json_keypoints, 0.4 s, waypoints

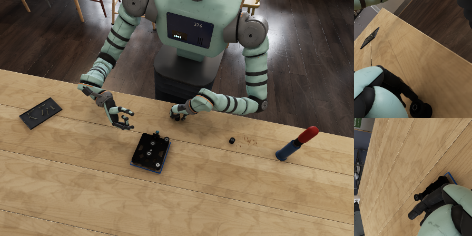R 526 -74 944, 0 98 21, 57 17 -80, 21, tips 13 16 104, 13 63 106, 5 36 62. L 348 51 776, -1 0 -100, -16 99 0, 21, tips 13 -16 105, 13 -62 106, 5 -37 62. Base. Camera 846 158 1554, -53 -12 -84, -32 94 7
{"right": {"points": [525.3, -191.2, 919.0, 513.7, -77.3, 960.5, 537.4, -70.3, 927.2], "thumb": [12.8, 15.8, 104.4], "index": [12.8, 63.3, 105.8], "middle": [5.1, 36.4, 62.3]}, "left": {"points": [348.8, 51.1, 895.8, 344.2, 71.2, 775.8, 350.9, 31.1, 775.8], "thumb": [12.6, -16.4, 104.6], "index": [13.0, -62.3, 105.8], "middle": [5.1, -37.0, 62.3]}, "base": [0.0, 0.0, 0.000]}

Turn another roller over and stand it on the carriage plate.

{"right": {"points": [525.2, -191.2, 919.2, 513.6, -77.2, 960.6, 537.3, -70.3, 927.3], "thumb": [12.8, 16.0, 104.5], "index": [12.4, 62.9, 105.7], "middle": [4.8, 36.7, 61.7]}, "left": {"points": [348.8, 50.9, 896.0, 345.3, 65.2, 776.0, 350.0, 37.2, 775.9], "thumb": [12.7, -24.3, 104.7], "index": [13.0, -52.0, 105.9], "middle": [5.1, -37.0, 62.4]}, "base": [0.0, -0.2, 0.000]}
